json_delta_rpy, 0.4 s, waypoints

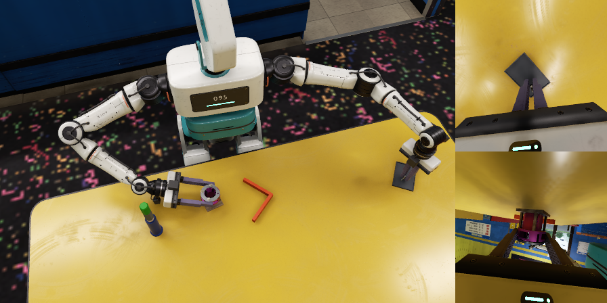R 367 -89 62, 21 95 -23, -98 21 0, 72. L 412 660 32, 0 0 -100, 89 46 0, 11. Base. Camera 1045 -69 1379, -54 5 -84, 16 99 -5

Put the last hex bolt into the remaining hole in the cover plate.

{"right": {"position": {"x": 0.1, "y": 0.2, "z": 0.0}, "grip": 0.51}, "left": {"position": {"x": -1.2, "y": -55.5, "z": 30.2}, "rotation": {"roll": -6.4, "pitch": 1.4, "yaw": 12.9}, "grip": 0.00}, "base": {"forward": 0.0, "left": 0.1, "turn_left": 0.0}}
